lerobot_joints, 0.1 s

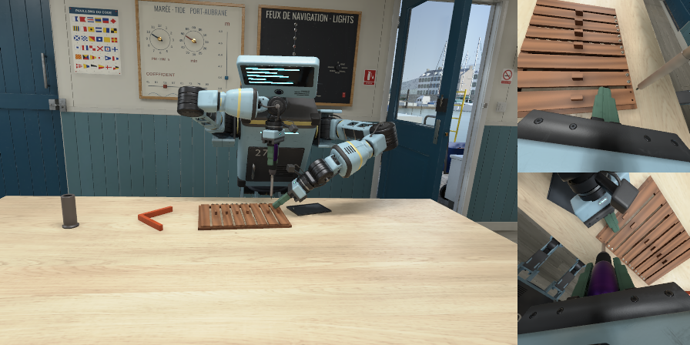R joints 144 25 -92 117 110 -88 31, 395 -57 945, 0 0 -100, 87 -50 0, 34. L joints 126 27 -115 104 127 -27 127, 453 -43 789, -13 -73 -67, -98 18 0, 0. Torso joints 312. Base. Camera 1620 -242 1194, -97 11 -23, 10 99 4
{"right_j1.pos": 143.9, "right_j2.pos": 24.8, "right_j3.pos": -91.8, "right_j4.pos": 116.9, "right_j5.pos": 109.9, "right_j6.pos": -87.8, "right_j7.pos": 31.4, "right_grip.pos": 31, "left_j1.pos": 126.5, "left_j2.pos": 26.8, "left_j3.pos": -114.5, "left_j4.pos": 104.1, "left_j5.pos": 127.2, "left_j6.pos": -26.7, "left_j7.pos": 127.3, "left_grip.pos": 0, "t1.pos": 311.5, "forward.pos": 0.0, "left.pos": 0.0, "turn_left.pos": 0.0}

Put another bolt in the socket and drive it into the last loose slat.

{"right_j1.pos": 143.9, "right_j2.pos": 24.8, "right_j3.pos": -91.7, "right_j4.pos": 116.8, "right_j5.pos": 110.0, "right_j6.pos": -87.9, "right_j7.pos": 31.4, "right_grip.pos": 0, "left_j1.pos": 126.4, "left_j2.pos": 26.7, "left_j3.pos": -114.7, "left_j4.pos": 104.0, "left_j5.pos": 127.1, "left_j6.pos": -26.7, "left_j7.pos": 127.4, "left_grip.pos": 0, "t1.pos": 311.6, "forward.pos": 0.0, "left.pos": 0.0, "turn_left.pos": 0.0}
